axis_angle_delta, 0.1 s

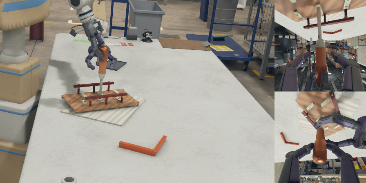R 488 -163 220, 44 7 -90, -13 99 1, 29, tips 0 -23 145, 0 22 145. L 485 -157 171, 43 -85 -31, 89 45 0, 56, tips 0 37 146, 0 -36 147. Base. Camera 1030 -1779 739, -22 91 -36, 96 27 9

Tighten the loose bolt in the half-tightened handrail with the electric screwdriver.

right position: 0.0 0.0 0.1; gripper: 1.4; thumb: 0.0 2.3 -0.9; index: 0.0 -3.2 -1.5
left position: -0.5 0.9 0.0; gripper: 6.0; thumb: 0.0 0.2 0.0; index: 0.0 -0.2 0.0
base: 0.0 0.0 0.0
